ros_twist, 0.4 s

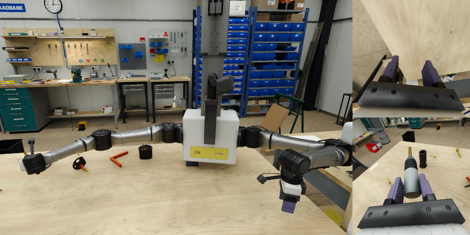R 364 -877 168, -58 -75 -32, -79 61 -1, 37. L 452 292 143, 0 0 -100, -99 17 0, 56. Base. Camera 1134 -10 689, -94 -15 -32, -16 99 -1

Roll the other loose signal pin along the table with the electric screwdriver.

right_twist: {linear: {x: 0.000, y: 0.000, z: 0.000}, angular: {x: 0.00, y: 0.00, z: 0.00}}
right_gripper: {position: 0.000}
left_twist: {linear: {x: 0.000, y: 0.000, z: 0.000}, angular: {x: 0.00, y: 0.00, z: 0.00}}
left_gripper: {position: 0.056}
cmd_vel: {linear: {x: -0.041, y: -0.013}, angular: {z: -0.489}}
